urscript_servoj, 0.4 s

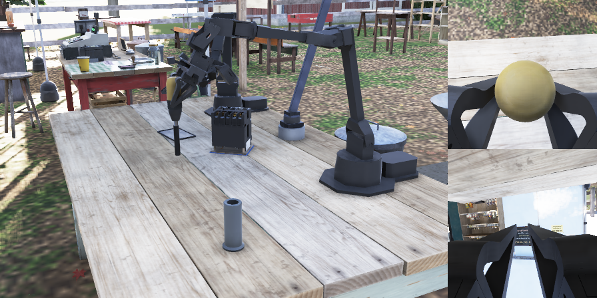R joints 55 -2 134 -93 61 -49, 411 -284 170, 94 -18 -29, 20 98 3, 15. L joints 7 12 69 0 69 0, 577 402 278, 50 -7 -86, -13 -99 0, 35. Camera 897 1484 525, -36 -88 -31, -92 39 -2
servoj([0.9516, -0.0285, 2.3317, -1.6285, 1.0613, -0.8586]) # right
rq_move(198) # right
servoj([0.1304, 0.2171, 1.2002, 0.0031, 1.1975, -0.0011]) # left
rq_move(118) # left

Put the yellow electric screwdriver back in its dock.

servoj([-0.0368, 0.1952, 1.2420, 0.0055, 1.1724, -0.0012]) # left
rq_move(158) # left
